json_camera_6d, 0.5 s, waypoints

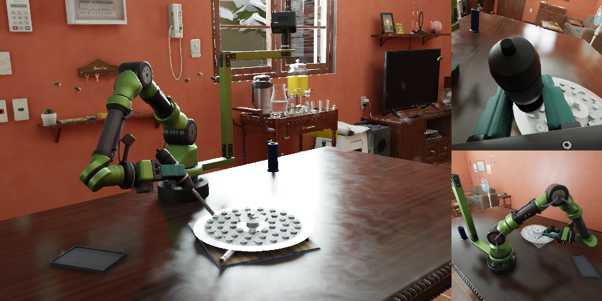R -131 58 1210, 79 -1 62, 59 -28 -76, 36. Camera 1228, -3 -98 -21
{"arm": {"position": [-0.131, 0.058, 1.210], "rotation": [-0.180, -0.960, 0.213, 0.592, -0.278, -0.757], "gripper": 0.036}}

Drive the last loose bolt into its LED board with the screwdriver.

{"arm": {"position": [-0.135, 0.054, 1.208], "rotation": [-0.183, -0.960, 0.211, 0.590, -0.279, -0.758], "gripper": 0.027}}
